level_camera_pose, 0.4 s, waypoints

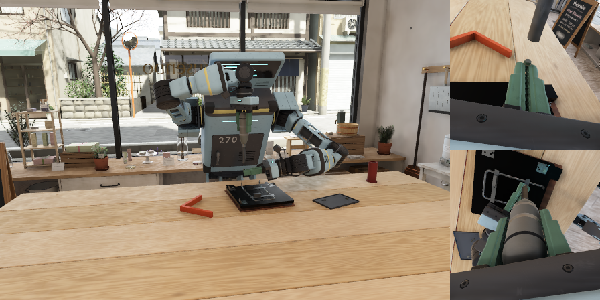R 72 159 1143, 0 100 0, -69 0 73, 37. L 82 337 1144, -99 17 3, 2 -3 100, 3. Base. Camera 1201, 0 21 98, 100 1 0
R518540536500600500431500573037 L520584536401517503502497600003 B500500500

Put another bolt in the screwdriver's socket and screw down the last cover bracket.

R518540536500600500431500573027 L521584536401517503503497600000
